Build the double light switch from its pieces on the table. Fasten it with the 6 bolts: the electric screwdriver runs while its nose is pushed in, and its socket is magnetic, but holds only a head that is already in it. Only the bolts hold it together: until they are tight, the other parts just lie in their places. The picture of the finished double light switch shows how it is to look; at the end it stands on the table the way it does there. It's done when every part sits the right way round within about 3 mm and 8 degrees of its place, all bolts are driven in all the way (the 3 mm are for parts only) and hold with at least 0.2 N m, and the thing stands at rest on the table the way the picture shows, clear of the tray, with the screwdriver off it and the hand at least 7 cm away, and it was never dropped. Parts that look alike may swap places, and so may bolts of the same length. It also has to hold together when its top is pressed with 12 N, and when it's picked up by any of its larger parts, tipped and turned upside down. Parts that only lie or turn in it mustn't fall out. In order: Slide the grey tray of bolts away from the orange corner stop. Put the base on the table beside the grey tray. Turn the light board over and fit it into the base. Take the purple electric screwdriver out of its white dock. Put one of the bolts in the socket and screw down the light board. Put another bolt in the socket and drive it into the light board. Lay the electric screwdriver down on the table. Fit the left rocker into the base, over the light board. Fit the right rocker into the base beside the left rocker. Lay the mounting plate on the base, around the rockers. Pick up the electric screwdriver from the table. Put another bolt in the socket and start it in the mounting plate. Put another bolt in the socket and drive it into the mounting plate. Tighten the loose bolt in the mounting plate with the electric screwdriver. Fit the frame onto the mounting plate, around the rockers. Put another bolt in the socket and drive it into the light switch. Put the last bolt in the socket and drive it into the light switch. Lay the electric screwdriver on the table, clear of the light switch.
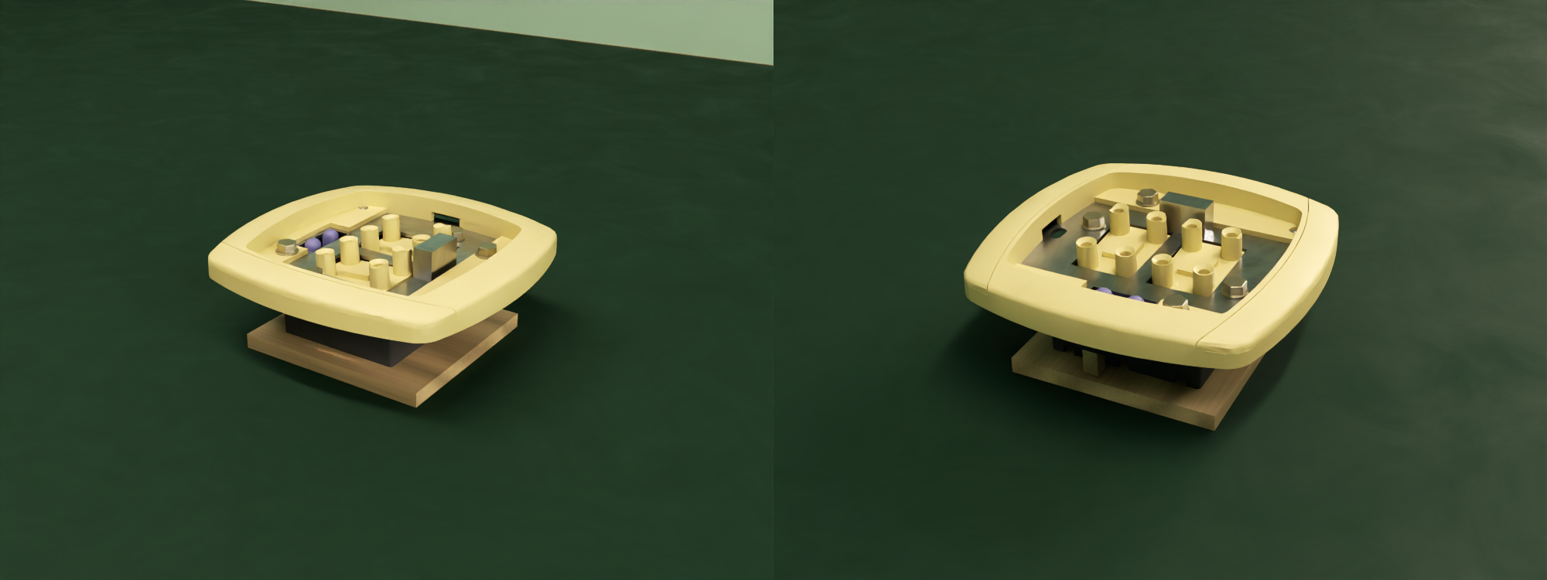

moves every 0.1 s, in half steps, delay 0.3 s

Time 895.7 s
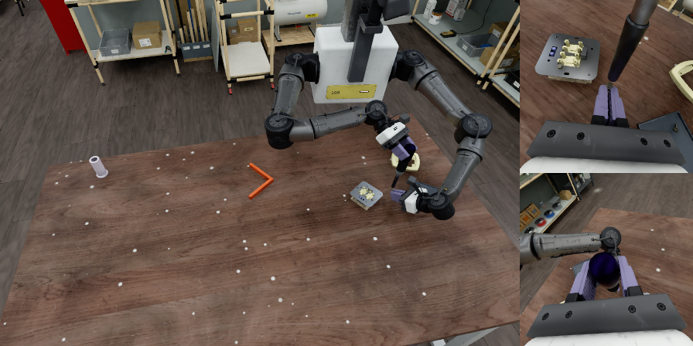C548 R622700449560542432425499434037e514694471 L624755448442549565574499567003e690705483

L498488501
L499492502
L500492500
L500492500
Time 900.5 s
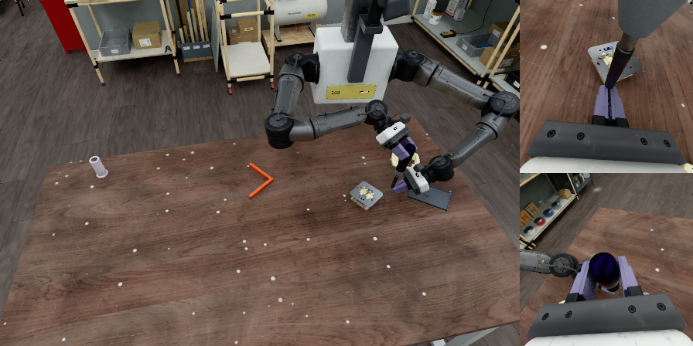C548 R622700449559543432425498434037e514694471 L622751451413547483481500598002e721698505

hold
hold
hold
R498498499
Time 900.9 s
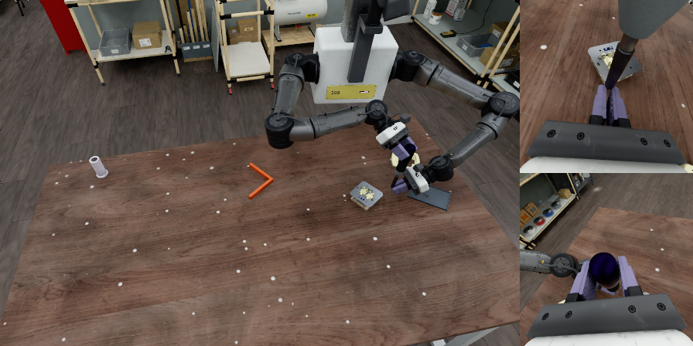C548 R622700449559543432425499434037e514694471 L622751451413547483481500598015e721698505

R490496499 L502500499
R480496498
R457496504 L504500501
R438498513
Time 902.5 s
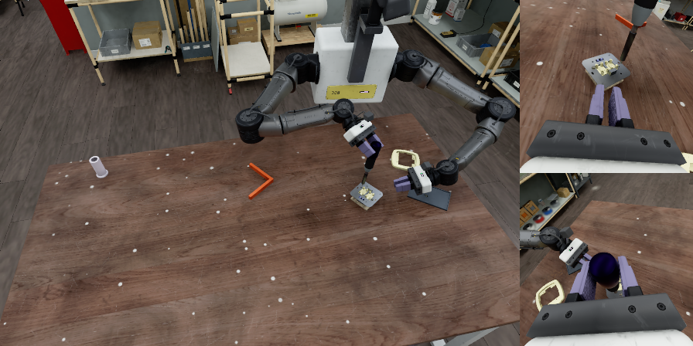C548 R596704456559543432425499434037e488697481 L623746452406534493492499600012e722707509

hold
hold
hold
hold
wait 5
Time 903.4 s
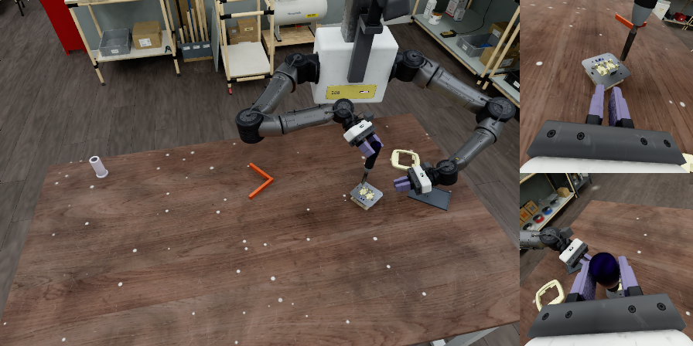C548 R596704456559543432425499434037e488697481 L623747452406534493492499600012e722707509

hold
hold
hold
hold
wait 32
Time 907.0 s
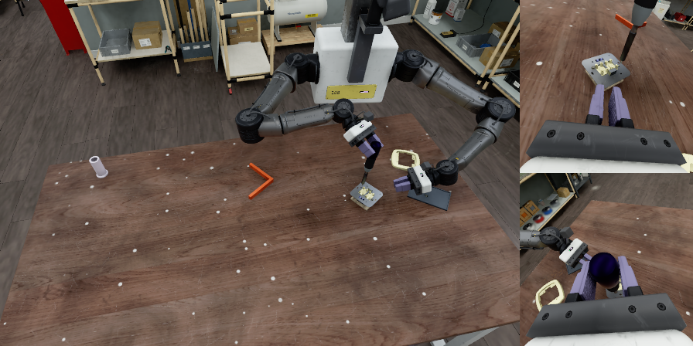C548 R596704456559543432425499434037e488697481 L623747452406534493492499600012e722707509

hold
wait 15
R499502498
R499506498
R498510499
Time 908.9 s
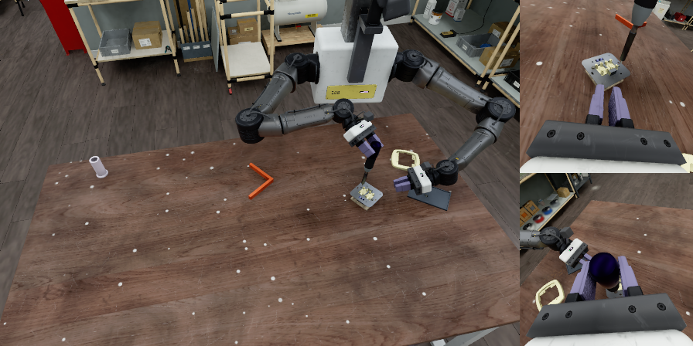C548 R596704456559543432425499434037e488697481 L623747452406534493492499600012e722707509

R498510499
R500510500
R500508500
R500504500
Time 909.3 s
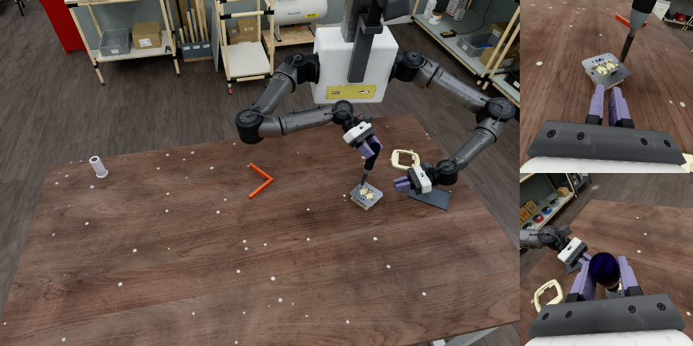C548 R596706456559543432425499434037e487698481 L623747452406534493492499600012e722707509

R500502500
R500502500
hold
hold
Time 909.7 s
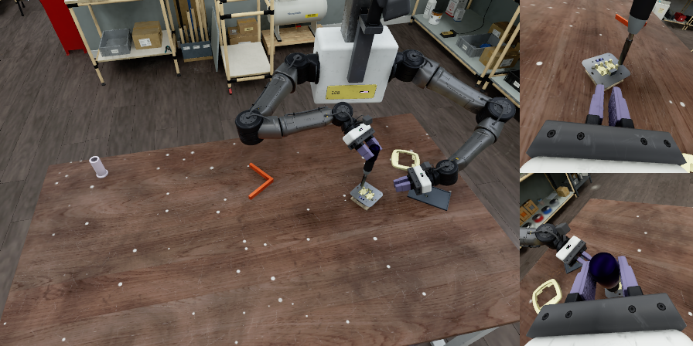C548 R596707456559543432425499434037e487699482 L623747452406534493492499600012e722707509

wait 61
L492498500499500502488
L473498500
R498500499 L447498503500500500500
R498500499 L422498504
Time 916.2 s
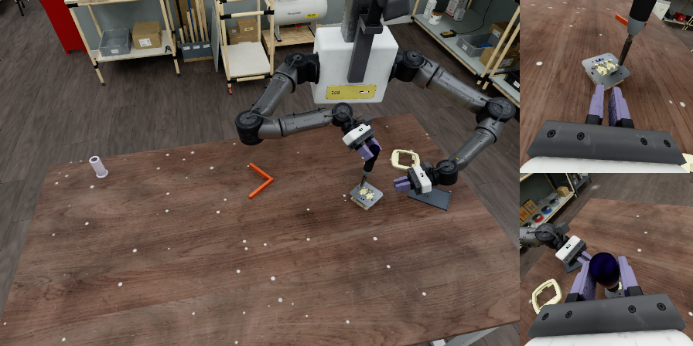C548 R596708456559543432425499434037e487699482 L623746452406533493492499600012e722707508

L413502504499502498500
R500500500 L426504503
R500502500 L451506502
L479512502
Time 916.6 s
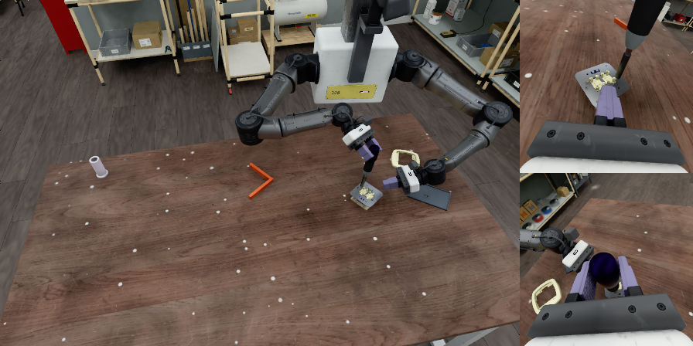C548 R596708456559543432425499434037e487700482 L608746453406534494493500600000e714708500

R500502500 L496514501
L502512501
R500502500 L502508501
R500504500
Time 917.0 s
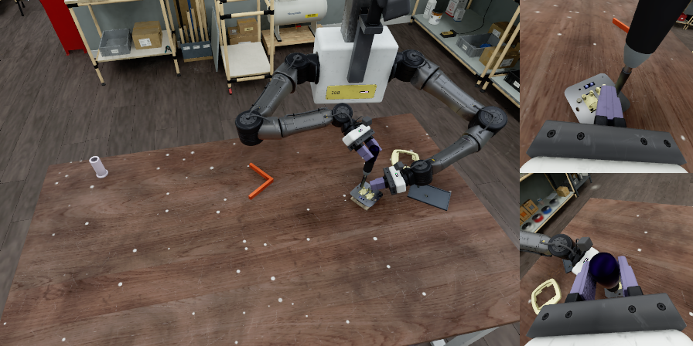C548 R596709456560543432425499434037e487700482 L601749453406534494493500600000e710709497

R500506500
R500510500
R499510502
R502508501
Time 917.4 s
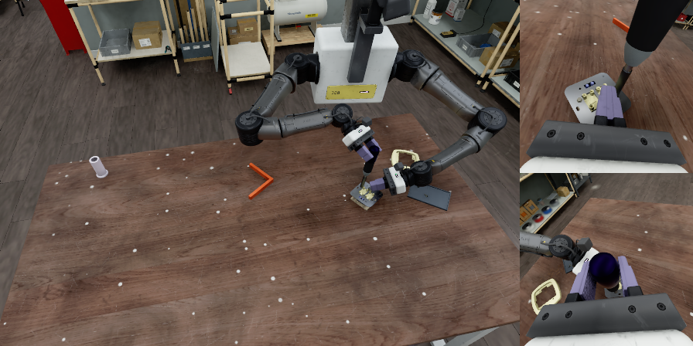C548 R596709456560543432425499434037e487700482 L601749453406533494493500600000e710710497

R502508501
hold
hold
hold
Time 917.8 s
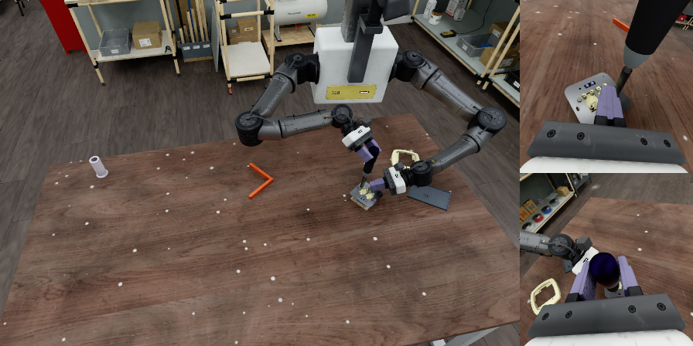C548 R596709456560543432425499434037e487701482 L601749453406533493493500600000e710710497

hold
hold
hold
hold
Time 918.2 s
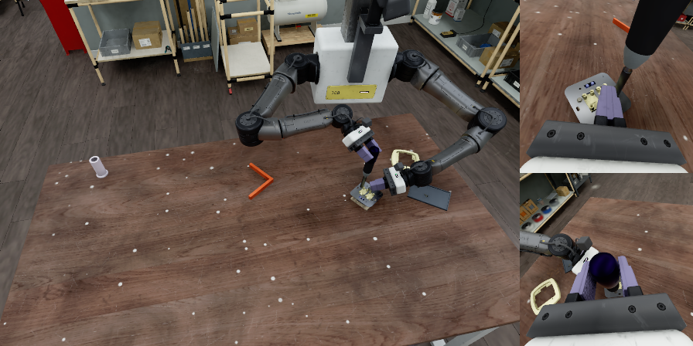C548 R596710456560543432425499434037e487701482 L601749453406533493493500600000e710710497

hold
hold
hold
hold
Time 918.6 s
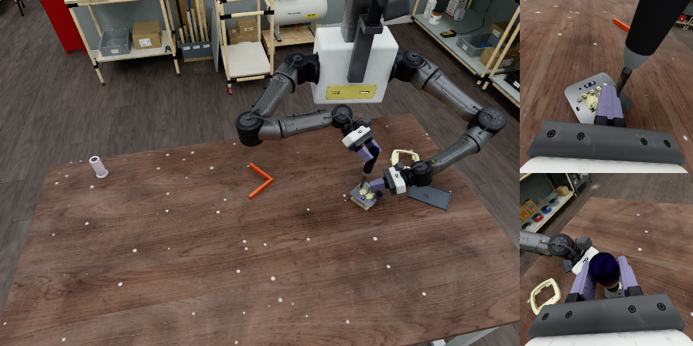C548 R596710456560543432425499434037e487701482 L601749453406533493493500600000e710710497

hold
hold
hold
hold
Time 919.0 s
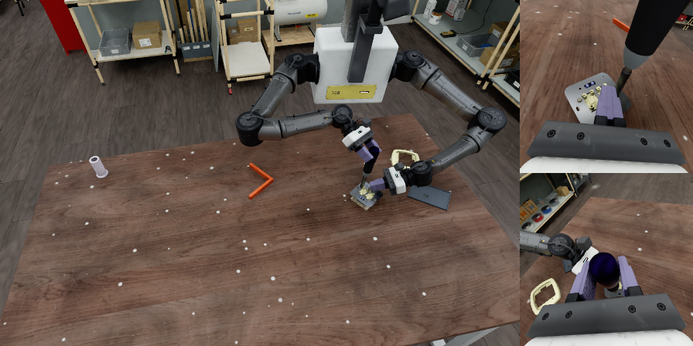C548 R596710456560543432425499434037e487701482 L601749453406533493493500600000e710710497

hold
hold
hold
hold
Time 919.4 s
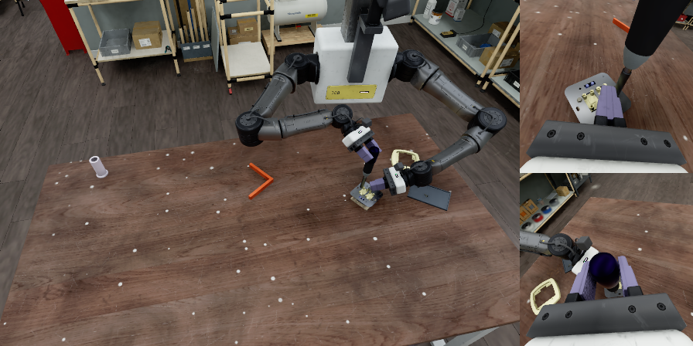C548 R596710456560543432425499434037e487701482 L601749453406533493493500600000e710710497

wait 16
R500506500
R500508500
R500510500
hold
hold
hold
R499508502
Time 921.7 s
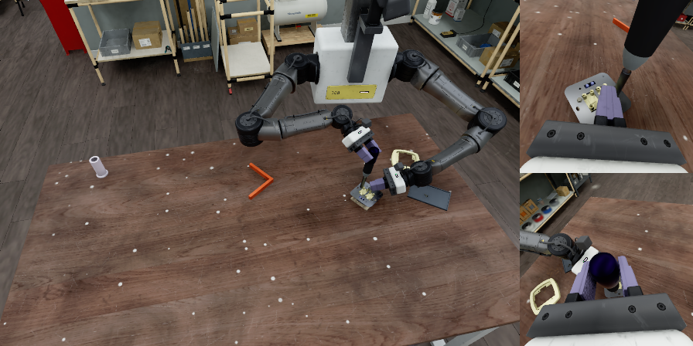C548 R596710456560543432425499434037e487701482 L601749453406533493493500600000e710710497

hold
hold
hold
hold
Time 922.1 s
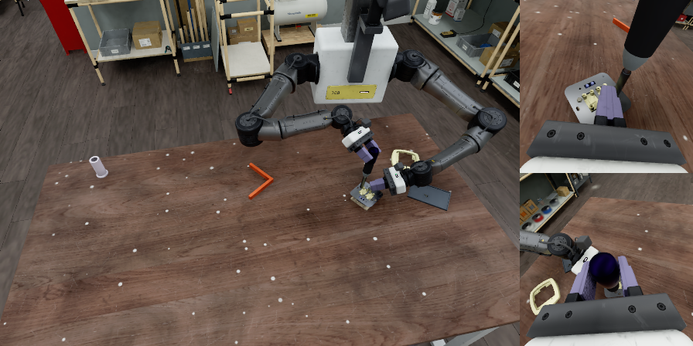C548 R596710456560543432425499434037e487702482 L601749453406533493493500600000e710710497

R500508500
hold
R500508500
hold
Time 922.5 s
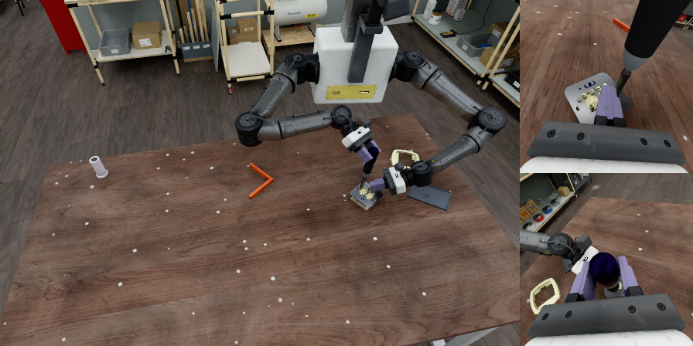C548 R596711456560543432425499434037e487702482 L601749453406533493493500600000e710710497

R500508500
hold
hold
R500510500
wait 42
R502506501
R502502501
R500496500
R500490500
R499488502
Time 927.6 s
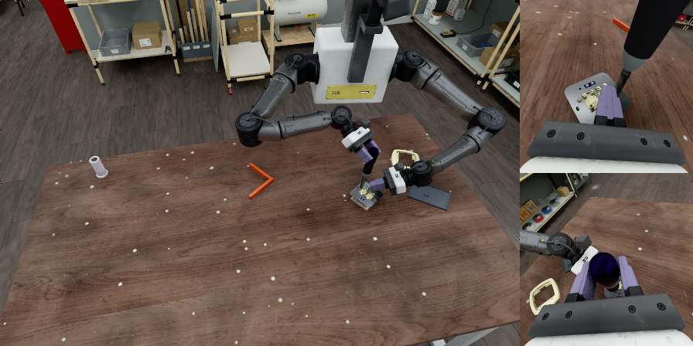C548 R596711456560543432425499434037e487701482 L601749453406533493493500600000e710710497

R499484502
R500486500
R500486500
R499484502
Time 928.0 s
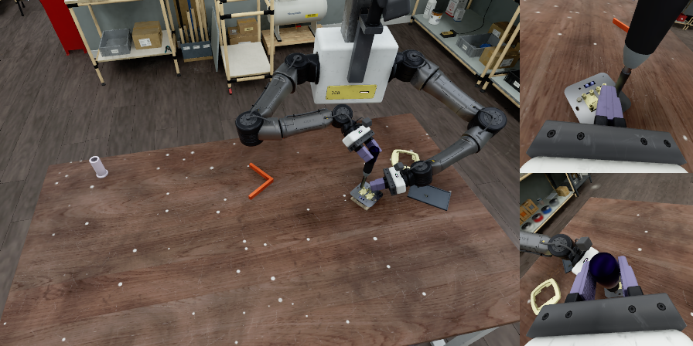C548 R596708456559543432425499434037e487700482 L601749453406533493493500600000e710710497

R499484502
R499486498
R495492490
R489498480
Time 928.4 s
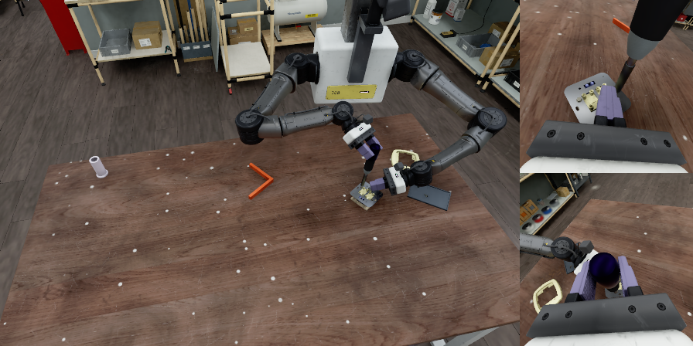C548 R596705456559543432425499434037e487697481 L601749453406533493493500600000e710710497

R484502468
R488502463
R500502465
R517502470
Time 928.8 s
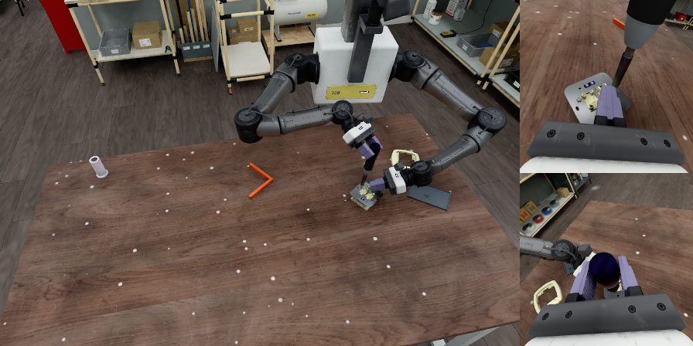C548 R594704453560543432425499434037e485696482 L601749453406533493493500600000e710710497

R533502474
R538500478
R535502479
R528504483
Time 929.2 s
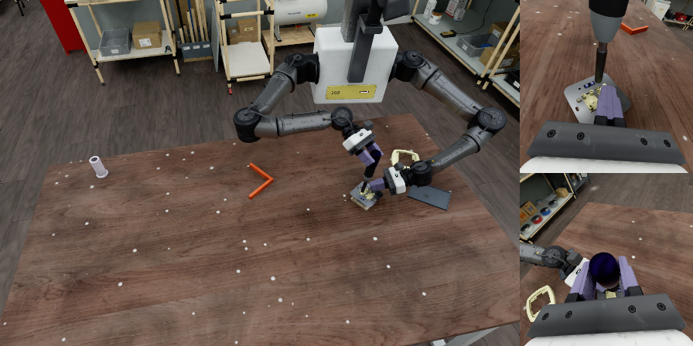C548 R596705445559543432425499434037e489697481 L601749453406533493493500600000e710710497

R515508492
R505506497
L499508502
R499500502
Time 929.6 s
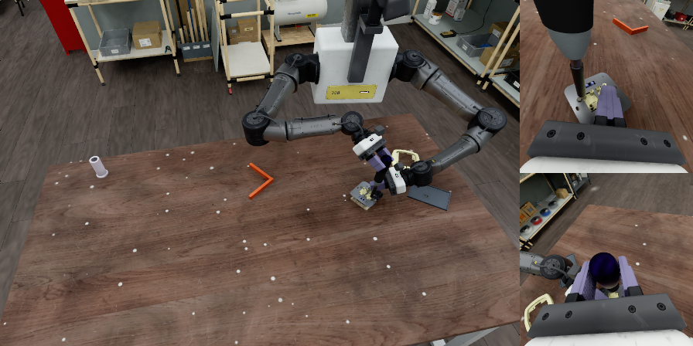C548 R603706441559543432425499434037e494697478 L601749453406533493493500600000e710710497

hold
hold
hold
hold
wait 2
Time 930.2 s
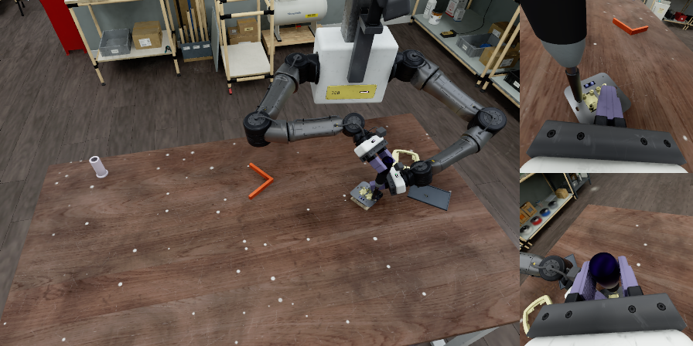C548 R603707441559543432425499434037e495698478 L601749453406533493493500600000e710710497

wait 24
R500500500
R499502502
R499506502
R498506501
R498506499
R500506500
R500506500
R499504502
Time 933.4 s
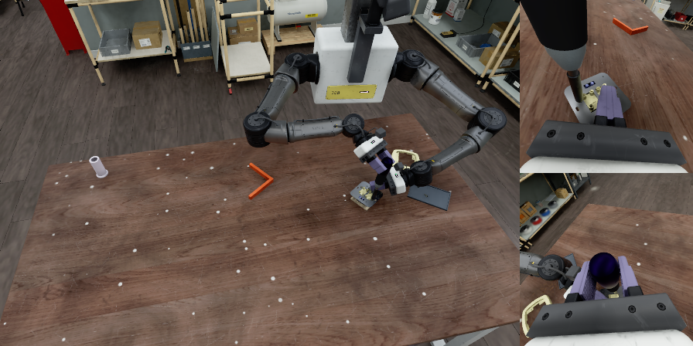C548 R603708441560543432425499434037e494699478 L601749453406533493493500600000e710710497

R499506502
R499510502
R500510500
hold
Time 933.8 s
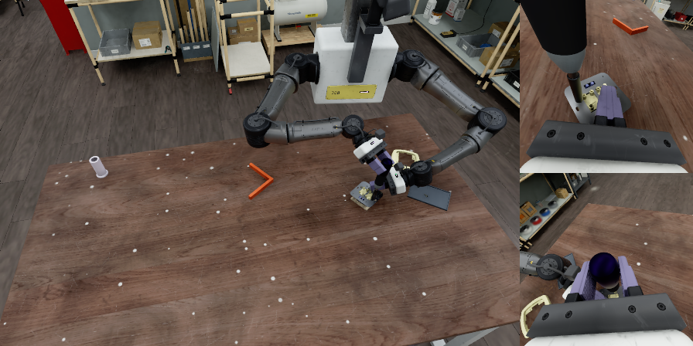C548 R603708441560543432425499434037e494699478 L601749453406533493493500600000e710710497

hold
hold
hold
hold
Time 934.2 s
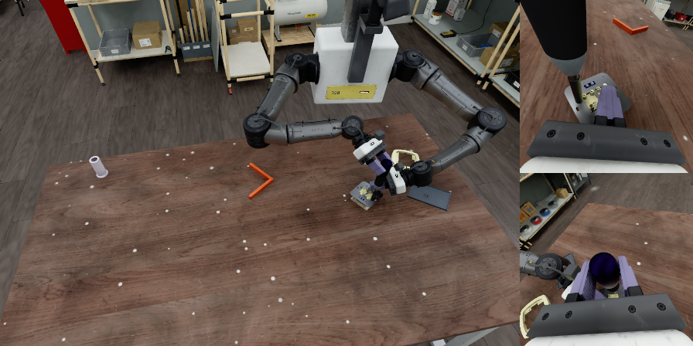C548 R603709440560543432425499434037e494700478 L601749453406533493493500600000e710710497

R499506502
R499510502
R499512502
hold
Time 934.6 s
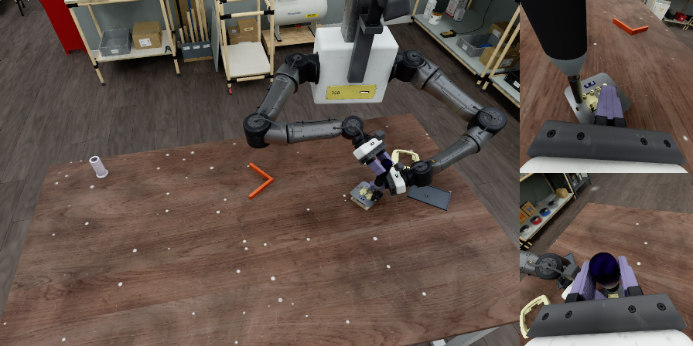C548 R603709440560543432425499434037e494700478 L601749453406533493493500600000e710710497

R500510500
hold
hold
hold
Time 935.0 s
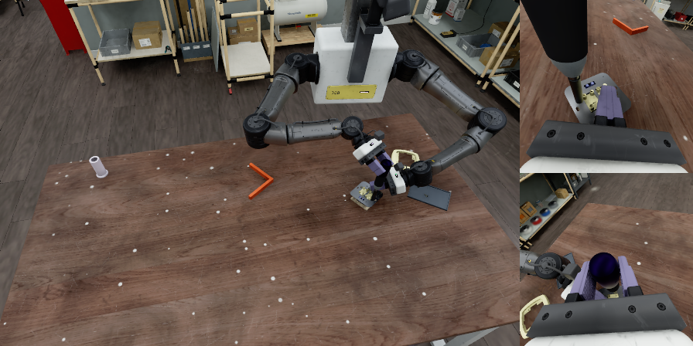C548 R603710441560542432425499434037e494700478 L601749453406533493493500600000e710710497

hold
hold
hold
hold
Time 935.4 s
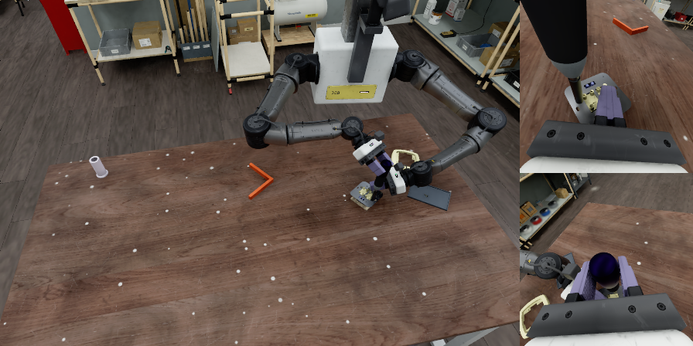C548 R603710440560543432425499434037e494700478 L601749453406533493493500600000e710710497

R501508502
hold
hold
R500508500
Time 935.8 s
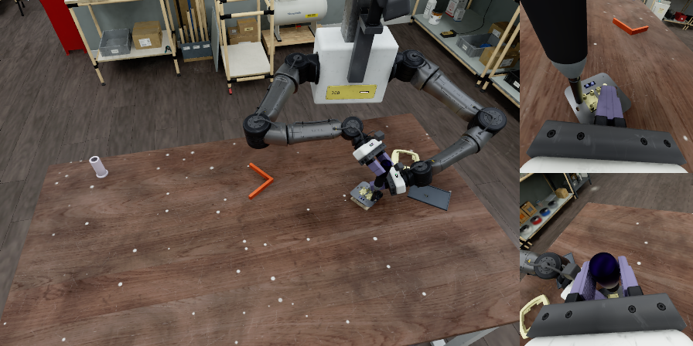C548 R603710440560543432425499434037e494700478 L601749453406533493493500600000e710710497

R500510500
hold
hold
hold
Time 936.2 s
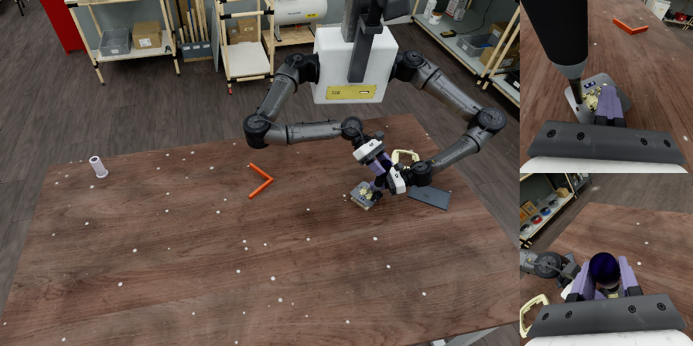C548 R603711441560542432425499433037e494701478 L601749453406533493493500600000e710710497

hold
R500510500
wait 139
R499506502
R501500502
R499496502
R500490500
